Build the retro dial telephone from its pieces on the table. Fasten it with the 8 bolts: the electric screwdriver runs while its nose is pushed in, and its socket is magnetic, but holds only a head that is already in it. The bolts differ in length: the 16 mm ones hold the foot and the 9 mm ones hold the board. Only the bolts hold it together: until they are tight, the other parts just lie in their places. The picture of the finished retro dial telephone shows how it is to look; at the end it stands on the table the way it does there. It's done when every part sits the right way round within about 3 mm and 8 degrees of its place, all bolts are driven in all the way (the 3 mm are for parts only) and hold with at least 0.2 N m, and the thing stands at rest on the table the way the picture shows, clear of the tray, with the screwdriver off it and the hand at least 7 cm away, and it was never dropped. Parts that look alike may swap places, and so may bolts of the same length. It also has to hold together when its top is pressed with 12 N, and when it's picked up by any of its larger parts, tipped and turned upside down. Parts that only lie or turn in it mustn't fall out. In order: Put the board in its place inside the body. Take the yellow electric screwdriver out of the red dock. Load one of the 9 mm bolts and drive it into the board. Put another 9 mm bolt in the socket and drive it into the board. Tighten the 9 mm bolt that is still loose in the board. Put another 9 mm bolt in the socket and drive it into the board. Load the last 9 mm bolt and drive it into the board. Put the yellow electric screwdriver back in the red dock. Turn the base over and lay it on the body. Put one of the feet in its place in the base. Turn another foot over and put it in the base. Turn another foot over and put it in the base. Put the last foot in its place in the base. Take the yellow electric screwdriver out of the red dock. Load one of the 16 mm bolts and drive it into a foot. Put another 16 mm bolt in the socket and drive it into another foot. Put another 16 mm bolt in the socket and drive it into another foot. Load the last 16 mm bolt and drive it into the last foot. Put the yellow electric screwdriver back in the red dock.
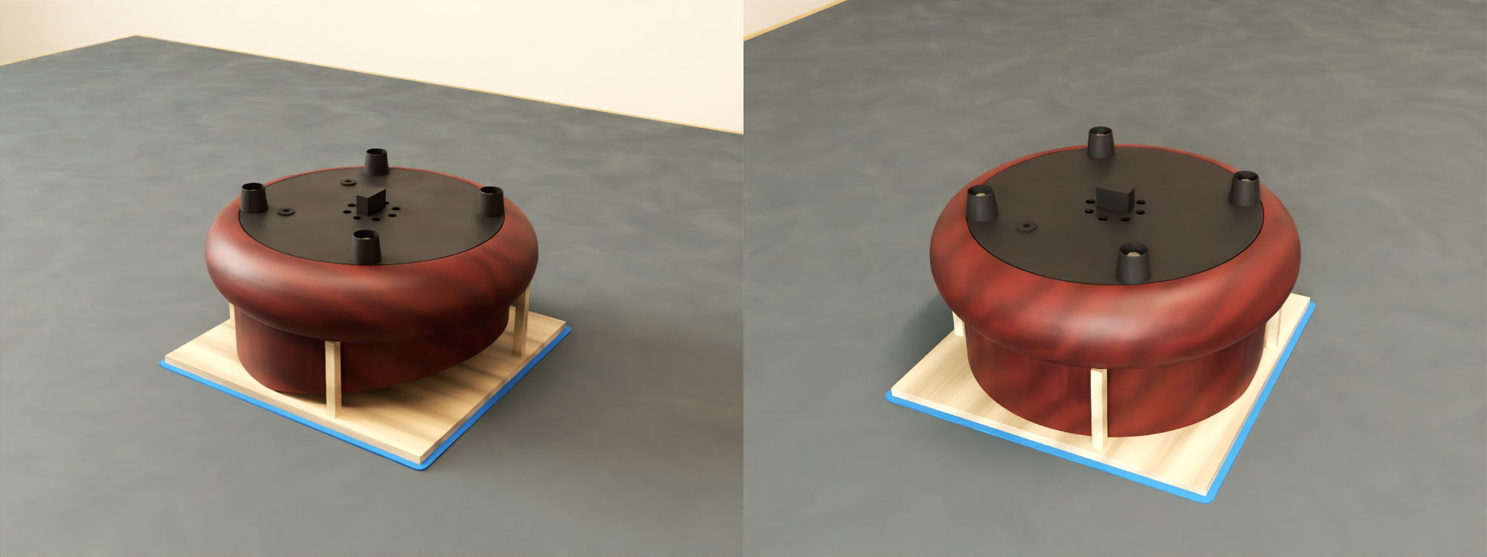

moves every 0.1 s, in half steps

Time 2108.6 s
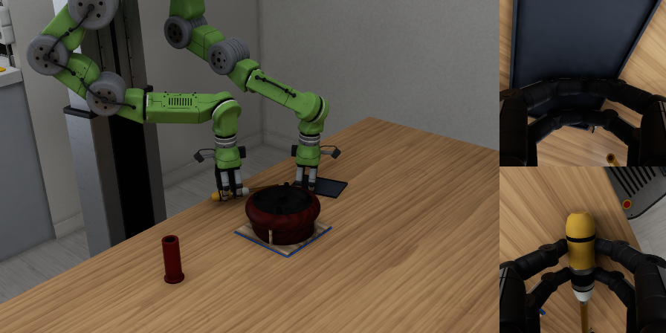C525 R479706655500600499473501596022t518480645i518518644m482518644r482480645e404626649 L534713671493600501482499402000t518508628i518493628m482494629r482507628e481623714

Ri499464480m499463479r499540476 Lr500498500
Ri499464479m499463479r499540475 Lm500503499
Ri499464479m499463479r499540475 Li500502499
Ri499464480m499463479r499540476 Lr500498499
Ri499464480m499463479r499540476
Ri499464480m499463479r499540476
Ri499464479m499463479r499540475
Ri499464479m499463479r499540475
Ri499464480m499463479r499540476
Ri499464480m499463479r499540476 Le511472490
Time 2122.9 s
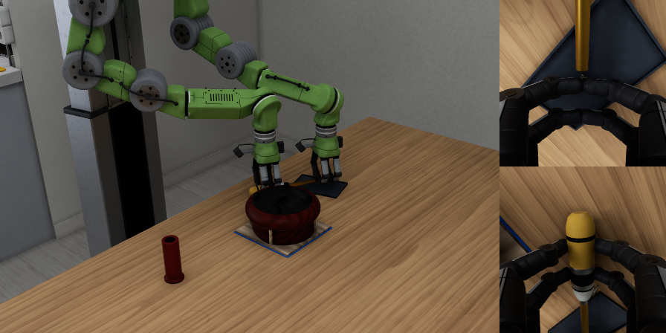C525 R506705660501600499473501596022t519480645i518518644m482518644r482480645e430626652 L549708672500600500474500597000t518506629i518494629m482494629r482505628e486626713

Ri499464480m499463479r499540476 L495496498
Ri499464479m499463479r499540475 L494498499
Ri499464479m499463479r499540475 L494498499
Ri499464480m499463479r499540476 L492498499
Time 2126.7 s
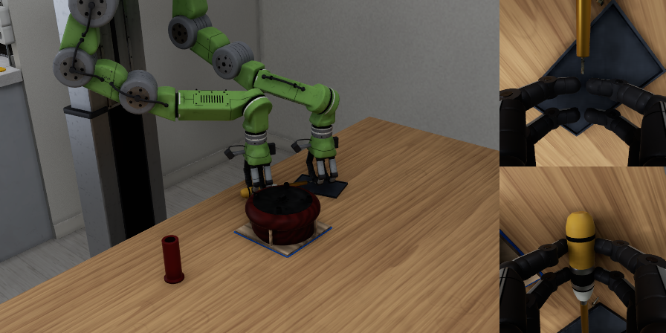C525 R500705658501600499473501596022t519480645i518518644m482518644r482480645e424627651 L546708671500600500474500597004t518510630i518490630m482490630r482510631e484626714

Ri499464479m499463479r499540475
Ri499464479m499463479r499540475
Ri499464480m499463479r499540476
Ri499464480m499463479r499540476
Ri499464480m499463479r499540476
Ri499464480m499463479r499540476
Ri499464480m499463479r499540476
Ri498464479m499463479r499540475
Ri498464479m499463479r499540475
Ri498464480m498463479r499540476
Ri498464480m498463479r499540476
Ri498464480m498463479r499540476
Ri498464480m498463479r499540476
Ri498464480m498463479r499540476
Ri498464479m498463479r499540475
Ri498464479m498463479r499540475
Ri498464480m498463479r499540476
Ri498464480m498463479r499540476
Ri498464480m498463479r499540476
Ri498464480m498463479r499540476
Ri498464480m498463479r499540476
Ri498464480m498463479r499540476
Ri498464479m498463479r499540475
Ri498464480m498463479r499540476
Ri498464480m498463479r499540476
Ri498464480m498463479r499540476
Ri498464480m498463479r499540476
Ri498464480m498463479r499540476
Ri498464480m498463479r499540476
Ri498464480m498463479r499540476
Ri498464480m498463479r498540476
Ri498464480m498463479r498540476
Ri498464480m498463479r498540476
Ri498464480m498463479r498540476
Ri498464480m498463479r498540476
Ri498464480m498463479r498540476
Ri498464480m498463479r498540476
Ri498464480m498463479r498540476
Ri498464480m498463479r498540476
Ri498464480m498463479r498540476
Ri498464480m498463479r498540476
Ri498464480m498463479r498540476
Ri498464480m498463479r498540476
Ri498464480m498463479r498540476
Ri498464480m498463479r498540476
Ri498464480m498463479r498540476
Ri498464480m498463479r498540476
Ri498464480m498463479r498540476
Ri498464480m498463479r498540476
Ri498464480m498463479r498540476
Ri498464480m498463479r498540476
Ri498464480m498463479r498540476
Ri498464480m498463479r498540476
Ri498464480m498463479r498540476
Ri498464480m498463479r498540476
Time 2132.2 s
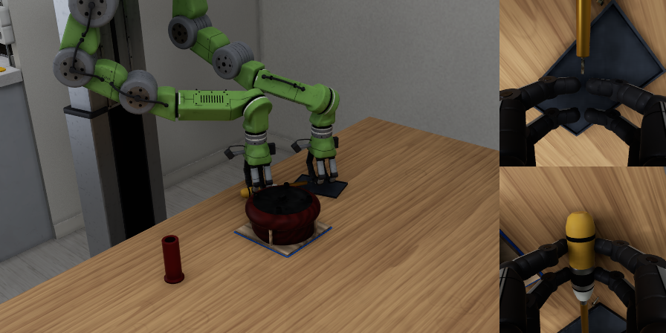C525 R500705658501600499473501596022t519480645i518518644m482518644r482480645e424627651 L546708671500600500474500597004t518510630i518490630m482490630r482510631e484626714

Ri498464480m498463479r498540476
Ri498464480m498463479r498540476
Ri498464480m498463479r498540476
Ri498464480m498463479r498540476
Ri498464480m498463479r498540476
Ri498464480m498463479r498540476
Ri498464480m498463479r498540476
Ri498464480m498463479r498540476
Ri498464480m498463479r498540476
R494494499i498464480m498463479r498540476
R488488497i498464480m498463479r498540476
R483480494496496498500i498464480m498463479r498540476 Lt500501500i500499500m500499500r500501500
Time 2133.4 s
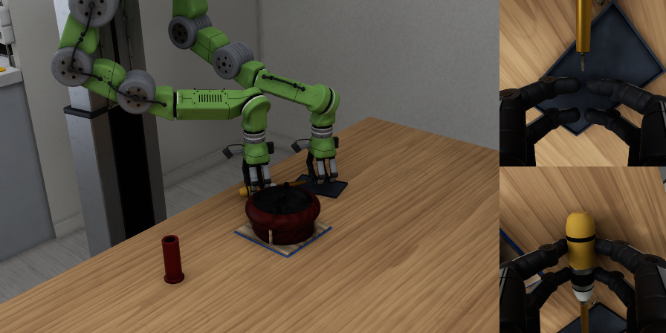C525 R498704658501600499473501596022t519480645i518518644m482518644r482480645e423626651 L546708671500600500474500597004t518510630i518490630m482490630r482510631e484626714

R476468494493490497500i498464480m498463479r498540476
R477458497489486495500i498464480m498463479r498540476 L499494502t500503500i500497500m500497500r500504500
R484446497483480494500i498464480m498463479r498540476 L501486507r500503500
R492440499479476493500i498464480m498463479r498540476 L505480513
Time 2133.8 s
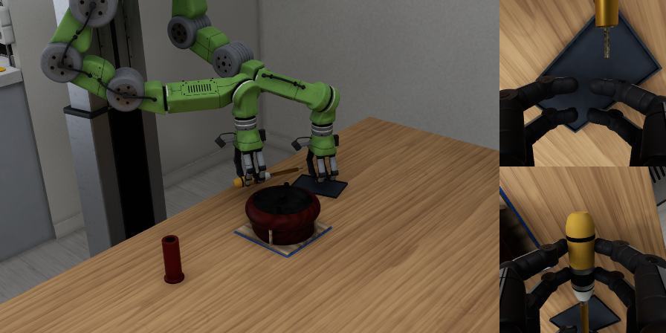C525 R494694656506599489461513591022t519480645i518518644m482518644r482480645e416624651 L546706672500600500474500597010t518513630i518487630m482487630r482513631e484626714

R498438499476474494500i498464480m498463479r498540476 L509482515
R500438500476474496500i498464480m498463479r498540476 L508488512
R501436503476474496500i498464480m498463479r498540476
R501436503476474496500i498464480m498463479r498540476e496500505 L499498502
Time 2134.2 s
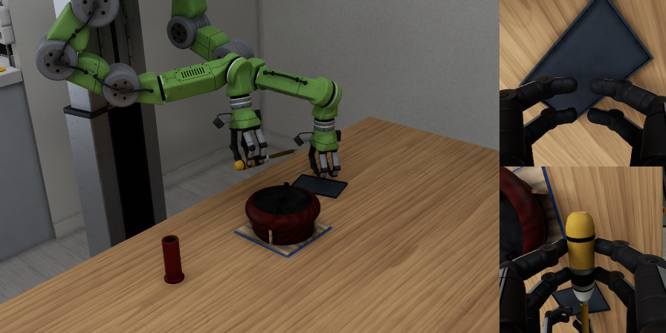C525 R495682656512596475446528580022t519480645i518518644m482518644r482480645e413621651 L548704674500600500474500597011t518513630i518487630m482487630r482513631e484625715

R500436500475476498500i498464480m498463479r498540476
R496438498474476499500i498464480m498463479r498540476
R498436499472476499500i498464480m498463479r498540476e502504505
R501438498471476500500i498464480m498463479r498540476
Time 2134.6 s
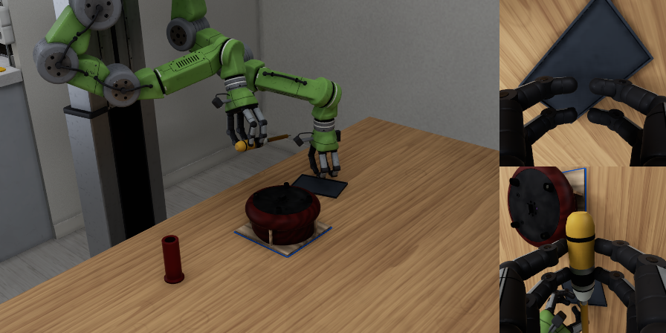C525 R495666655521588457432545558022t518480645i518518644m482518644r482480645e412622652 L547705674500600500474500597011t518513630i518487630m482487630r482513631e484627715

R503440499472478503500i498464480m498463479r498540476
R503438499472478503500i498464480m498463479r498540476
R501438498472478503500i498464480m498463479r498540476
R499438497470480504500i498464480m498463479r498540476e508502508
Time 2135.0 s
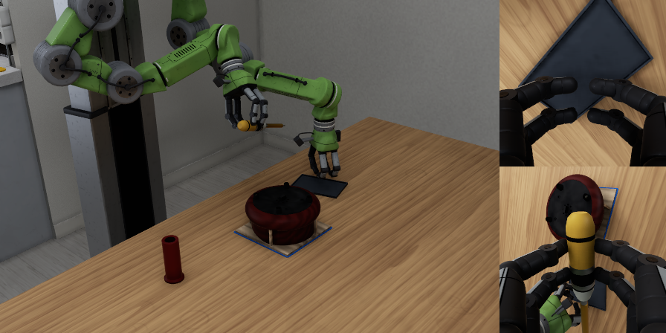C525 R496652654527578443423553535022t518480645i518518644m482518644r482480645e413620654 L547704674500600500474500597011t518513630i518487630m482487630r482513631e484627715

R500440496470480504500i498464480m498463479r498540476 Le500494500
R501444492471480507500i498464480m498463479r498540476
R506450487471482507500i498464480m498463479r498540476
R513464480468484508500i498464479m498463479r498540476
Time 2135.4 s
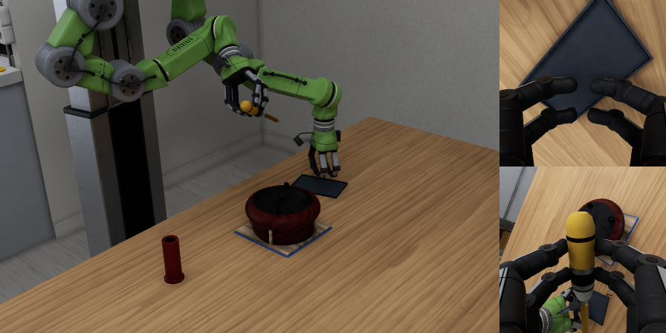C525 R498640652533565431416554511022t518480645i518518644m482518644r482480645e414620655 L547704674500600500474500597011t518513630i518487630m482487630r482513631e484627715

R522478470468484508500i498464480m498463479r498540476
R528490462468484508500i498464480m498463479r498540476
R531498455470484508500i498464480m498463479r498540476
R533500451469486510500i498464479m498463479r498540476
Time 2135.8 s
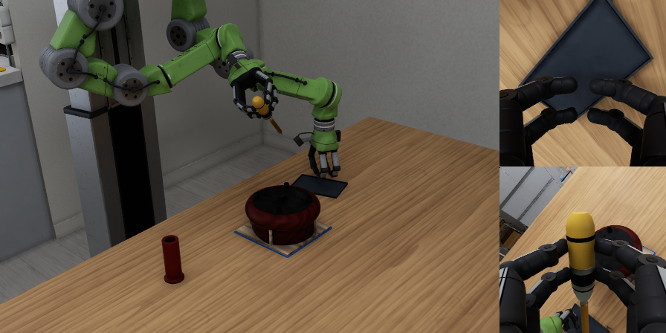C525 R505638642536550421412547489022t518480645i518518644m482518644r482480645e416623655 L547704674500600500474500597011t518513630i518487630m482487630r482513631e484627715

R533500451467486509500i498464480m498463479r498540476
R533500451467486509500i498464480m498463479r498540476
R533500451467488509500i498464480m498463479r498540476
R535500452467490509500i498464479m498463479r498540476
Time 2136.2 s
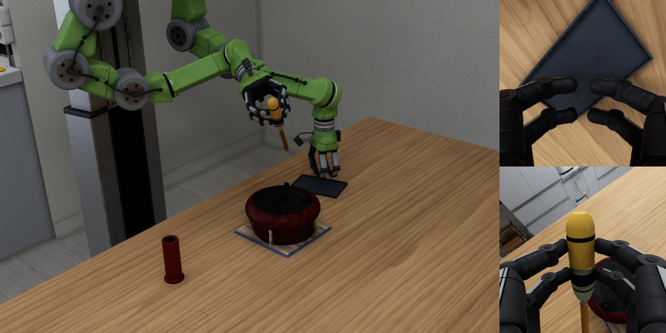C525 R513638631540533414410534471022t518480645i518518644m482518644r482480645e417626655 L547704674500600500474500597011t518513630i518487630m482487630r482513631e484627715

R536502453466490511500i498464479m498463479r498540476
R535504450466492511500i498464480m498463479r498540476
R533504451466494511500i498464480m498463479r498540476
R530508452468494512500i498464479m498463479r498540476
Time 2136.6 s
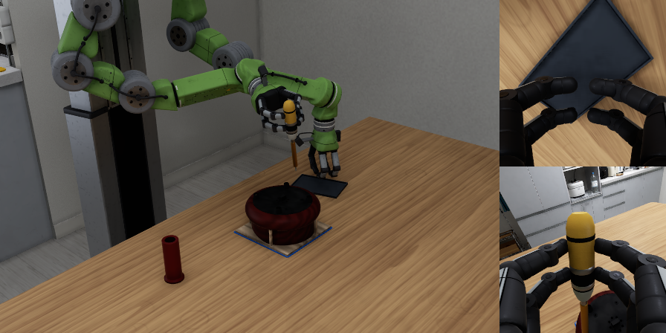C525 R521638620541514410409515461022t518480645i518518644m482518644r482480645e421627654 L547704674500600500474500597011t518513630i518487630m482487630r482513631e484627715

R529514454470494513500i498464479m498463479r498540476
R524520460474496510500i498464479m498463479r498540476
R517524472480498506500i498464480m498463479r498540476
R510524483488498503500i498464480m498463479r498540476
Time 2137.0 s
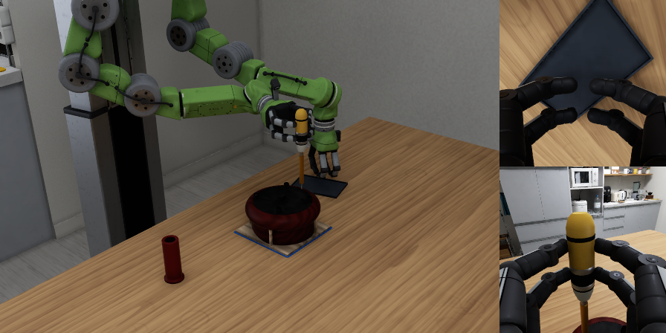C525 R526643612542501409409501458022t518480645i518518644m482518644r482480645e425630654 L547704674500600500474500597011t518513630i518487630m482487630r482513631e484627715

R503520493495498502500i498464479m498463479r498540476
R498512499i498464479m498463479r498540476
Ri498464479m498463479r498540476
Ri498464479m498463479r498540476
Ri498464479m498463479r498540476
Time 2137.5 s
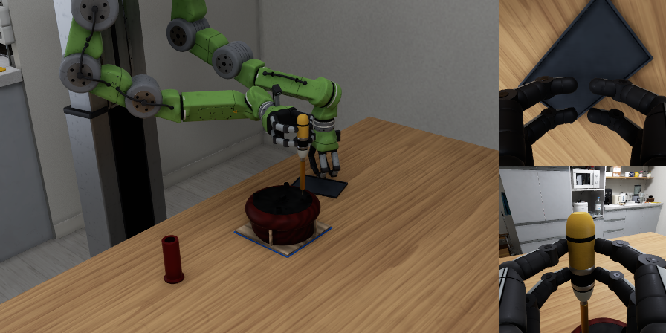C525 R527645612543500410410500457022t518480645i518518644m482518644r482480645e426631653 L547704674500600500474500597011t518513630i518487630m482487630r482513631e484627715

Ri498464479m498463479r498540476
Ri498464479m498463479r498540476
Ri498464479m498463479r498540476
Ri498464479m498463479r498540476
Ri498464479m498463479r498540476
Ri498464479m498463479r498540476
Ri498464479m498463479r498540476
Ri498464479m498463479r498540476
Ri498464479m498463479r498540476
Ri498464479m498463479r498540476
Ri498464479m498463479r498540476
Ri498464479m498463479r498540476
Ri498464479m498463479r498540476
Ri498464479m498463479r498540476
Ri498464479m498463479r498540476
Ri498464479m498463479r498540476
Ri498464479m498463479r498540476
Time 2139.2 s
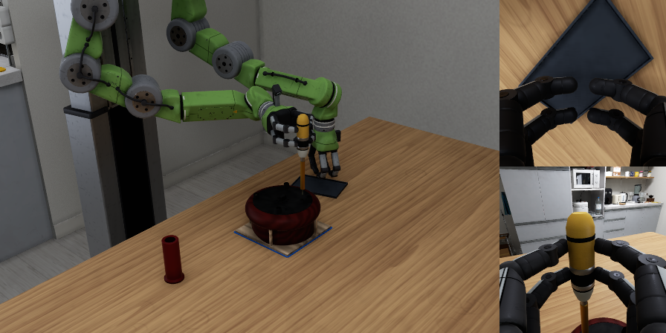C525 R527645612543500410410500457022t518480645i518518644m482518644r482480645e426631653 L547704674500600500474500597011t518513630i518487630m482487630r482513631e484627715

Ri498464479m498463479r498540476
Ri498464479m498463479r498540476
Ri498464479m498463479r498540476
Ri498464479m498463479r498540476
Ri498464479m498463479r498540476
Ri498464479m498463479r498540476
Ri498464479m498463479r498540476
Ri498464479m498463479r498540476
Ri498464479m498463479r498540476
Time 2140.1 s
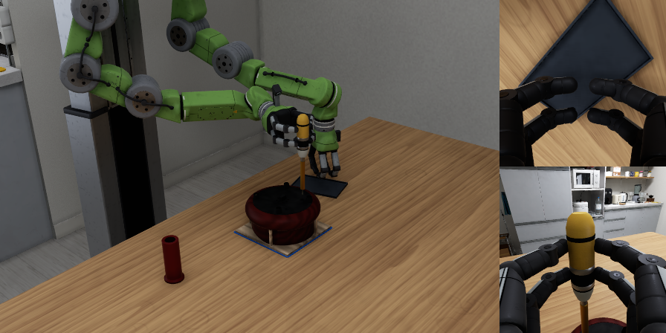C525 R527645612543500410410500457022t518480645i518518644m482518644r482480645e426631653 L547704674500600500474500597011t518513630i518487630m482487630r482513631e484627715

Ri498464479m498463479r498540476
Rt501526488i498464479m498463479r498540476
Ri498464479m498463479r498540476
Ri498464479m498463479r498540476
Ri498464479m498463479r498540476
Ri498464479m498463479r498540476
Ri498463479m498463479r498540476
Ri498463479m498463479r498540476
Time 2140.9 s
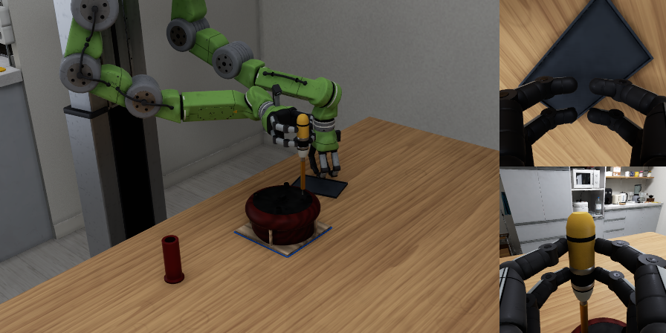C525 R527645612543500410410500457022t519480645i518518644m482518644r482480645e426631653 L547704674500600500474500597011t518513630i518487630m482487630r482513631e484627715

Ri498464479m498463479r498540476
Ri498464479m498463479r498540476
Ri498464479m498463479r498540476
Ri498463479m498463479r498540476
Ri498463479m498463479r498540476
Ri498464479m498463479r498540476
Ri498464479m498463479r498540476
Ri498464479m498463479r498540476
Ri498463479m498463479r498540476
Ri498463479m498463479r498540476
Ri498463479m498463479r498540476
Ri498464479m498463479r498540476
Ri498464479m498463479r499540476
Ri498463479m498463479r499540476
Ri499463479m499463479r499540476
Ri499463479m499463479r499540476
Ri499464479m499463479r499540476
Ri499464479m499463479r499540476
Ri499463479m499463479r499540476
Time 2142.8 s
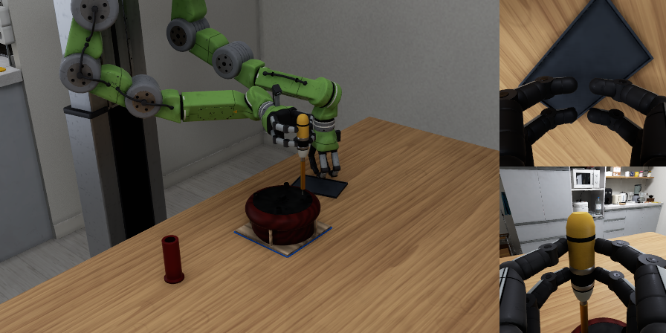C525 R527645612543500410410500457022t519480645i518518644m482518644r482480645e426631653 L547704674500600500474500597011t518513630i518487630m482487630r482513631e484627715

Ri499463479m499463479r499540476
Ri499463479m499463479r499540476
Ri499463479m499463479r499540476
Ri499463479m499463479r499540476
Ri499463479m499463479r499540476
Ri499463479m499463479r499540476
Rt499526488i499463479m499463479r499540476
Ri499463479m499463479r499540476
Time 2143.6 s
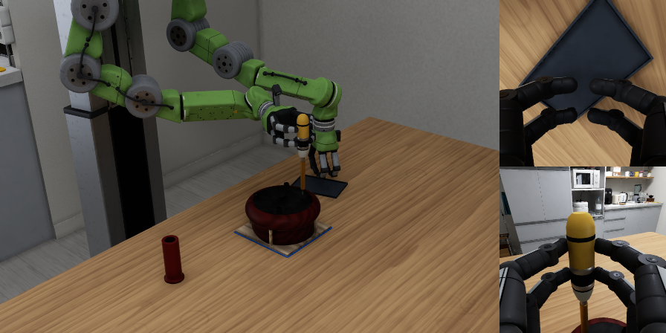C525 R527645612543500410410500457022t519480645i518518644m482518644r482480645e426631653 L547704674500600500474500597011t518513630i518487630m482487630r482513631e484627715

Ri499464479m499463479r499540476
Ri499464479m499463479r499540476
Ri499464479m499463479r499540476
Ri499464479m499463479r499540476
Ri499464479m499463479r499540476
Ri499464479m499463479r499540476
Ri499464479m499463479r499540476
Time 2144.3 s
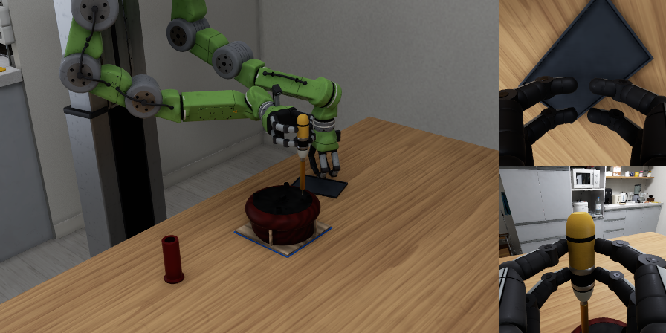C525 R527645612543500410410500457022t518480645i518518644m482518644r482480645e426631653 L547704674500600500474500597011t518513630i518487630m482487630r482513631e484627715

Ri499464479m499463479r499540476
Ri499464479m499463479r499540476
Ri499464479m499463479r499540476
Ri499464479m499463479r499540476
Ri499464479m499463479r499540476
Ri499464479m499463479r499540476
Ri499464479m499463479r499540476
Ri499464479m499463479r499540476
Ri499464479m499463479r499540476
Ri499464479m499463479r499540476
Rt501526487i499464479m499463479r499540476
Ri499464479m499463479r499540476
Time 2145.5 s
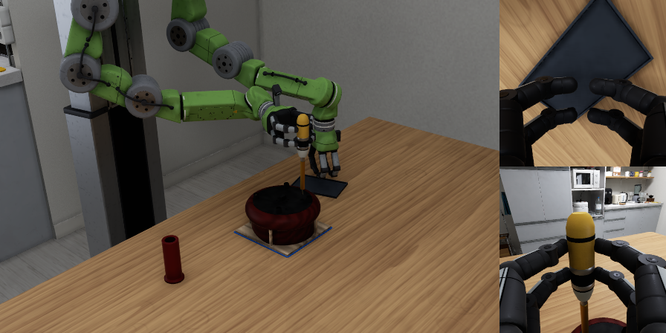C525 R527645612543500410410500457022t519480645i518518644m482518644r482480645e426631653 L547704674500600500474500597011t518513630i518487630m482487630r482513631e484627715

Ri499464479m499463479r499540476
Ri499463479m499463479r499540476
Ri499463479m499463479r499540476
Ri499463479m499463479r499540476
Ri499463479m499463479r499540476
Ri499463479m499463479r499540476
Ri499463479m499463479r499540476
Ri499463479m499463479r499540476
Ri499463479m499463479r499540476
Ri499463479m499463479r499540476
Ri499463479m499463479r499540476
Ri499463479m499463479r499540476
Ri499463479m499463479r499540476
Rt499526488i499463479m499463479r499540476
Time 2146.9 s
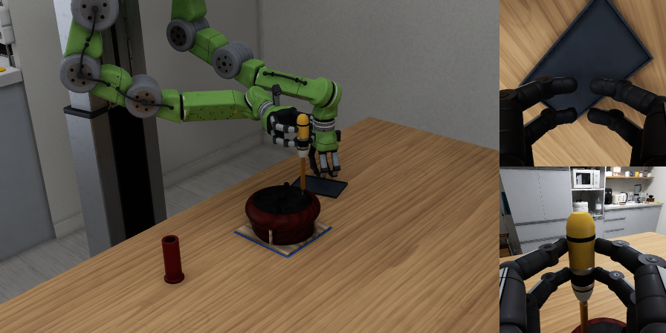C525 R527645612543500410410500457022t519480645i518518644m482518644r482480645e426631653 L547704674500600500474500597011t518513630i518487630m482487630r482513631e484627715

Ri499463479m499463479r499540476
Ri499463479m499463479r499540476
Ri499464479m499463479r499540476
Ri499464479m499463479r499540476
Ri499464479m499463479r499540476
Ri499464479m499463479r499540476
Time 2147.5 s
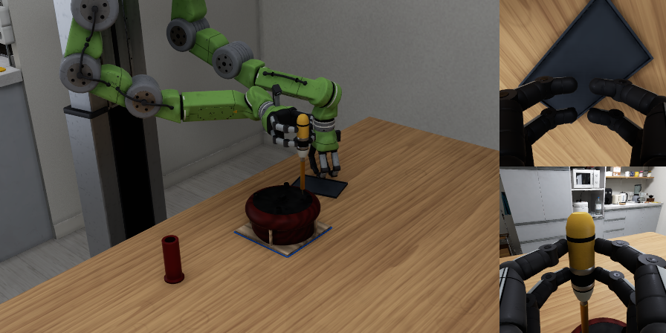C525 R527645612543500410410500457022t518480645i518518644m482518644r482480645e426631653 L547704674500600500474500597011t518513630i518487630m482487630r482513631e484627715

Ri499464479m499463479r499540476
Ri499464479m499463479r499540476
Ri499463479m499463479r499540476
Ri499463479m499463479r499540476
Ri499464479m499463479r499540476
Ri499464479m499463479r499540476
Ri499464479m499463479r499540476
Ri499463479m499463479r499540476
Ri499463479m499463479r499540476
